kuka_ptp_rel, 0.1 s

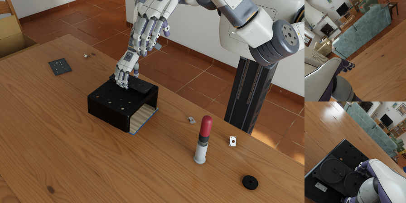R joints 30 83 -48 126 48 -50 44, 459 -337 906, 1 -1 -100, 99 16 0, 57, tips 15 7 124, 21 81 126, 4 79 126, -13 83 122, -28 76 109. L joints 98 -5 -48 64 42 -110 49, 618 -57 1278, 0 0 -100, -100 0 0, 96, tips 15 12 123, 21 -106 124, 4 -106 125, -13 -107 122, -28 -104 102. Torso joints 708. Base. Camera 1074 361 1611, -55 -51 -66, -68 74 0

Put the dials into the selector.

R: GRIP(58.8)
R: SET_thumb({thumb_x 0.0, thumb_y -3.1, thumb_z 0.0})
R: SET_index({index_x 0.0, index_y 3.2, index_z 0.0})
R: SET_middle({middle_x 0.0, middle_y 3.0, middle_z 0.1})
R: SET_ring({ring_x 0.0, ring_y 2.8, ring_z 0.0})
R: SET_little({little_x 0.0, little_y 2.1, little_z 0.0})
